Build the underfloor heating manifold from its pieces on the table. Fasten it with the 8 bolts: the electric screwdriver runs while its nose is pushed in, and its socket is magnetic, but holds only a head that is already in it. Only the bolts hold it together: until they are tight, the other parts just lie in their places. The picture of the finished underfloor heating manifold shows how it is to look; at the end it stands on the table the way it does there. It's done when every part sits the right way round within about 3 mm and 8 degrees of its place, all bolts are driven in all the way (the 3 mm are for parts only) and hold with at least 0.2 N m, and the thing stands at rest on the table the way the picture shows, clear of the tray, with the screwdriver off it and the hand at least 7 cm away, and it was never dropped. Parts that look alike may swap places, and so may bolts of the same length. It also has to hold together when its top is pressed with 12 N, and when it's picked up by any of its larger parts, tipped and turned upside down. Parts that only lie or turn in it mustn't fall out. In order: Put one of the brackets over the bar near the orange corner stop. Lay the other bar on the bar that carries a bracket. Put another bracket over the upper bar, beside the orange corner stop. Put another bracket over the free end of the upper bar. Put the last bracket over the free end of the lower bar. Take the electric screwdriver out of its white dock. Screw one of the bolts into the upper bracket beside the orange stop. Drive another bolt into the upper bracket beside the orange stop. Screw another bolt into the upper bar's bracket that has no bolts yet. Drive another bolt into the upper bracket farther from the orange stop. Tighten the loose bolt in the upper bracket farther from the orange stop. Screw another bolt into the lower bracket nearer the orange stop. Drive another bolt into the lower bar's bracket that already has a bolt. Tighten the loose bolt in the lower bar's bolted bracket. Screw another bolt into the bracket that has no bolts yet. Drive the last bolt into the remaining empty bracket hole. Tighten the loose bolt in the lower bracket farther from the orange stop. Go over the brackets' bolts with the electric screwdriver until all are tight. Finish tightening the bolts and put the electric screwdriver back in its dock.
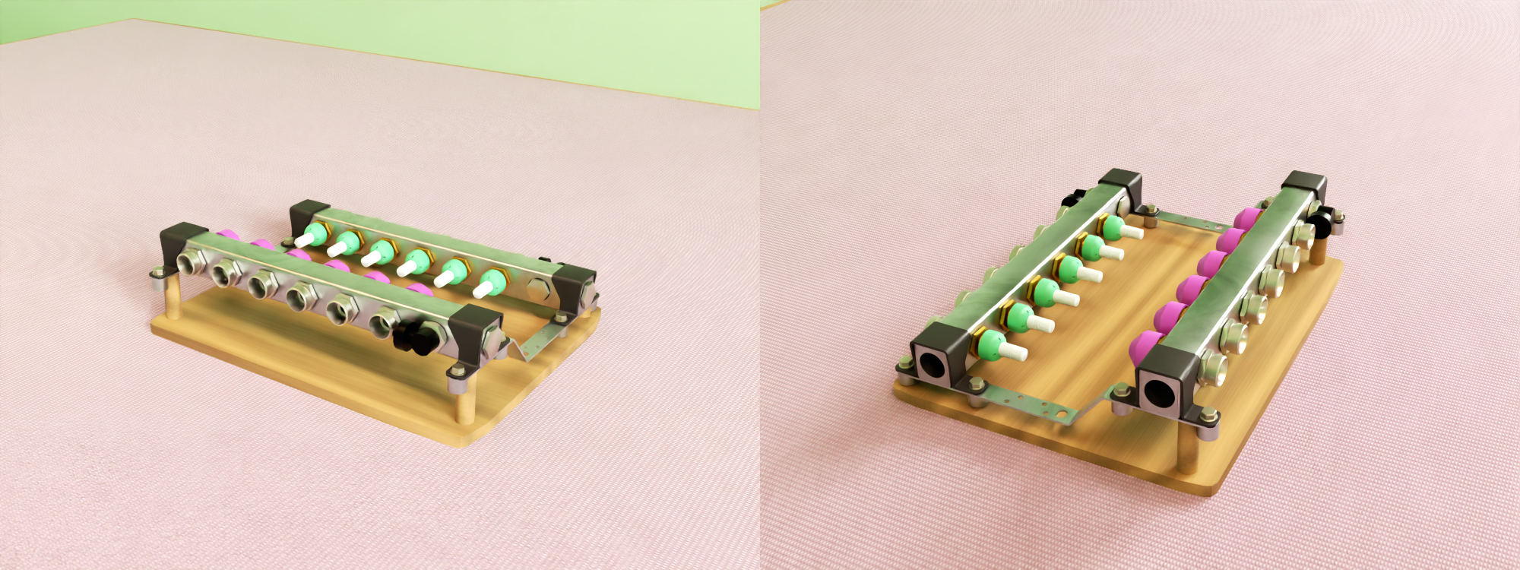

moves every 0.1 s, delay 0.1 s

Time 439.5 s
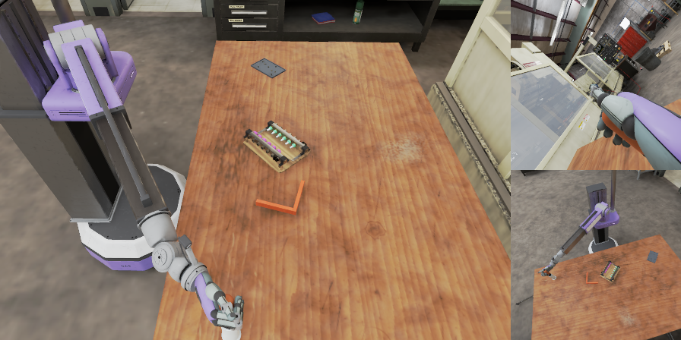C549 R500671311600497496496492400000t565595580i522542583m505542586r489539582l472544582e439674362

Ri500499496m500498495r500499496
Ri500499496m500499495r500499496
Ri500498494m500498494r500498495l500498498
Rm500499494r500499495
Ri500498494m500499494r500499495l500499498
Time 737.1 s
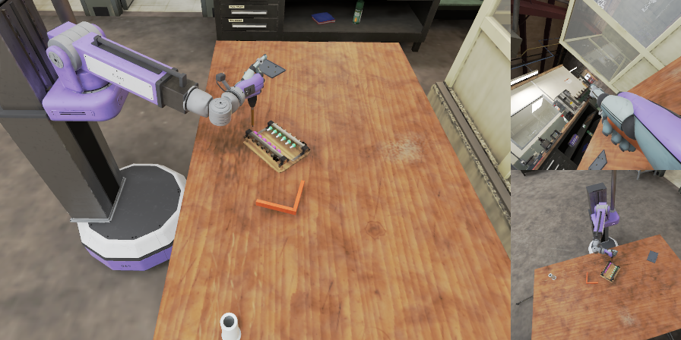C549 R495653502489498599599493511000t565595580i522531567m505530568r489530569l472537572e450656460

hold
hold
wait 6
R499501499
R499504500
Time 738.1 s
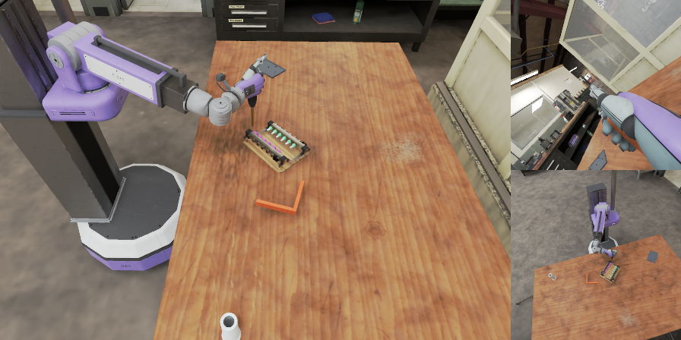C549 R495654502489498599599493511000t565595580i522531567m505530568r489530569l472537572e450656460

R499507500
R499509500
R499510500
R499509500
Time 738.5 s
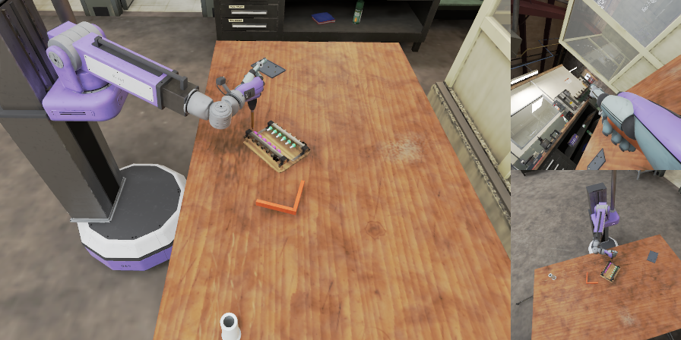C549 R495658502489498599599493511000t565595580i522531567m505530568r489530569l472537572e450660460

R500507500
hold
hold
hold
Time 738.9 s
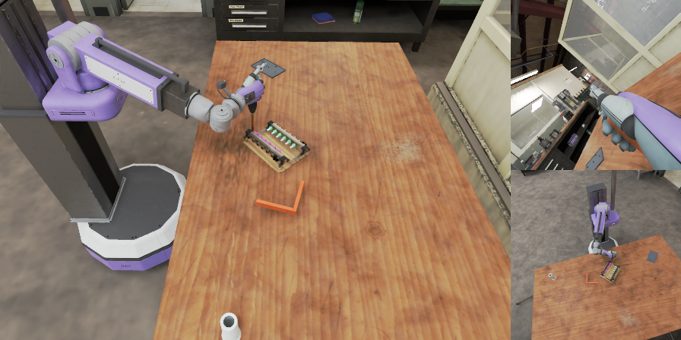C549 R495660502489498599599493511000t565595580i522531567m505530568r489530569l472537572e451661460

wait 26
R499499500
R499500500
R499501500
R499502500
Ri500501494
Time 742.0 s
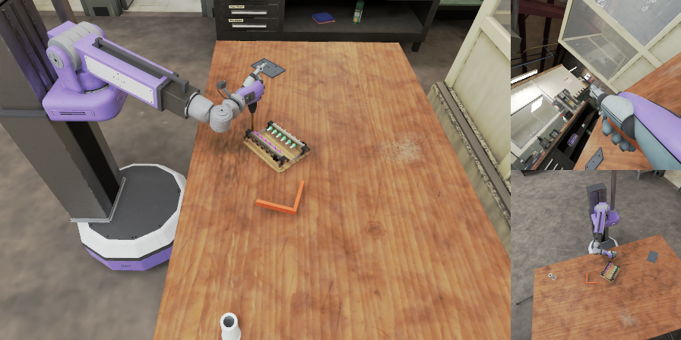C549 R495660502489498599599493511000t565595580i522531567m505530568r489530569l472537572e451662460

R499501500
R499501500
R499501500
R499499500
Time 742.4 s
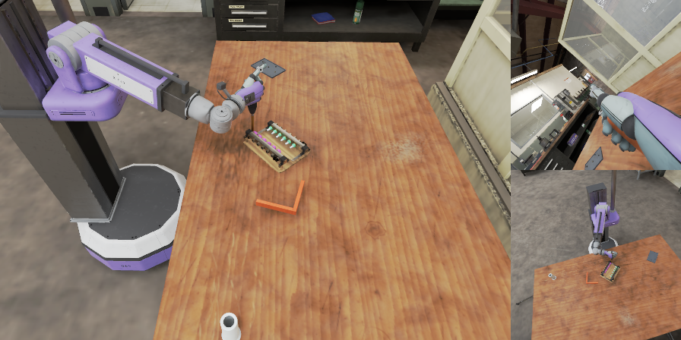C549 R494661502489499599599493511000t565595580i522531567m505530568r489530569l472537572e451662460

hold
hold
hold
hold
hold
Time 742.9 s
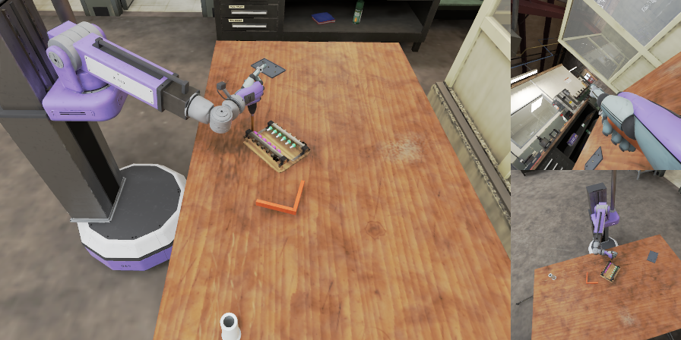C549 R494661502489498599599493511000t565595580i522531567m505530568r489530569l472537572e450662460

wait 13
R499498500
R499496500
hold
hold
hold
